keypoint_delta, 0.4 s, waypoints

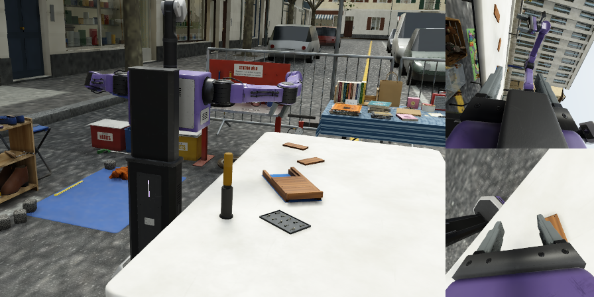R 305 456 2276, -36 93 10, 78 23 58, 70. L -171 421 2314, 95 1 -31, 1 -100 0, 70. Base. Camera 1392, 1 28 96, 100 -3 0

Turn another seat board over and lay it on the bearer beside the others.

R555601503598538453575495496 L510499497498498500500498500
